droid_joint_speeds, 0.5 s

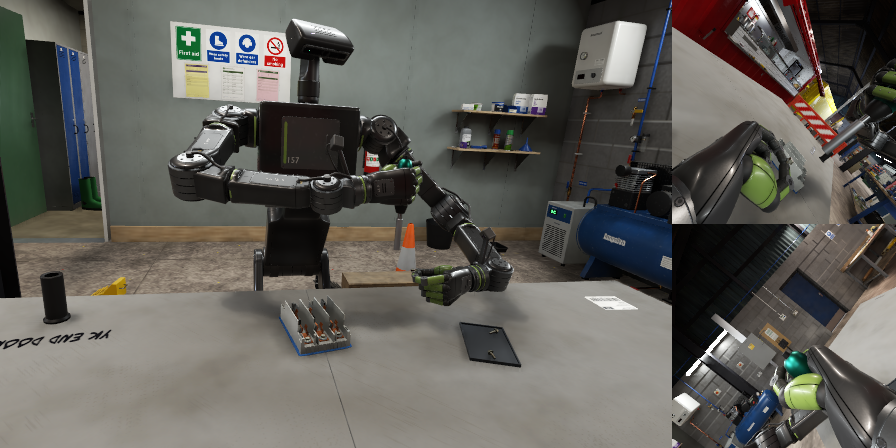R joints 71 16 -85 87 6 26 155, 398 196 337, -67 74 9, 74 66 13, 0, tips 35 64 103, 20 37 68, 5 37 68, -9 32 63, -21 31 61. L joints 28 41 -35 65 142 -73 -19, 461 182 113, -44 -90 -8, -90 44 -6, 0, tips 18 -39 105, 19 -53 107, 7 -45 63, -10 -43 56, -22 -42 51. Torso joints 405. Base. Camera 1237 -175 441, -94 22 -25, 21 98 6

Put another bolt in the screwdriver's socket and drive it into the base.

[0.03, 0.00, -0.02, 0.00, 0.01, 0.00, 0.01, 1.00, 0.000, 0.000, 0.000, 0.000, 0.000, 0.000, 0.000, 0.000, 0.000, 0.000, 0.000, 0.000, -0.001, -0.002, 0.002, -0.27, 0.03, 0.15, 0.48, 0.03, 0.33, 0.28, 1.00, 0.000, 0.000, 0.000, 0.000, 0.000, 0.000, 0.000, 0.000, 0.000, 0.000, 0.000, 0.000, 0.000, 0.000, 0.000, -0.001, 0.000, 0.000, 0.000]
